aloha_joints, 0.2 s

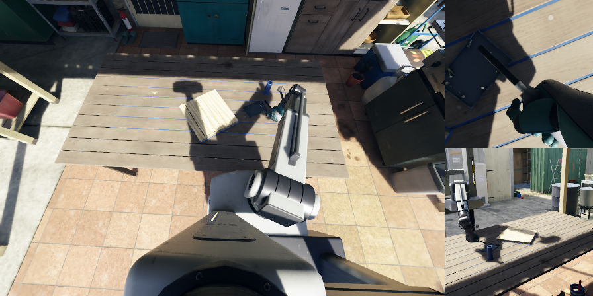R joints 21 73 122 15 -91 40, 546 -95 59, -39 78 -49, 22 -44 -87, 0, tips 35 65 102, 18 32 74, 5 29 74, -9 26 68, -19 27 70. Torso joints 690. Base. Camera 10 172 884, 36 1 -93, 3 -100 0
[0.369, 1.275, 0.122, 0.270, -1.589, 0.700, 0.00, 0.035, 0.065, 0.102, 0.018, 0.032, 0.074, 0.005, 0.029, 0.074, -0.009, 0.026, 0.068, -0.019, 0.027, 0.070, 0.690, 0.000, 0.000, 0.000]

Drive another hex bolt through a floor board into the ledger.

[0.379, 1.253, 0.129, 0.355, -1.636, 0.803, 0.00, 0.034, 0.067, 0.101, 0.020, 0.032, 0.074, 0.005, 0.029, 0.074, -0.009, 0.028, 0.051, -0.018, 0.027, 0.048, 0.690, 0.000, 0.000, 0.000]
